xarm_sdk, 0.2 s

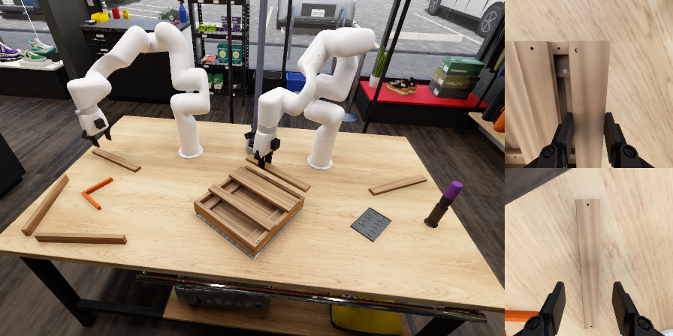R 171 -712 113, -4 2 -100, -91 41 4, 56. L 265 62 143, 0 0 -100, -82 57 0, 37. Camera 1147 87 807, -78 -7 -63, -11 99 3
right.set_servo_cartesian([170.8, -711.8, 113.3, 177.4, 0.1, -114.5])
right.set_gripper_position(538)
left.set_servo_cartesian([265.1, 62.4, 143.0, 180.0, 0.1, -124.5])
left.set_gripper_position(353)

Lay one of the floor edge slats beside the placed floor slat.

right.set_servo_cartesian([161.3, -725.5, 110.3, 180.3, -0.3, -113.0])
left.set_servo_cartesian([265.3, 62.3, 143.4, 180.0, 0.3, -124.5])
left.set_gripper_position(0)
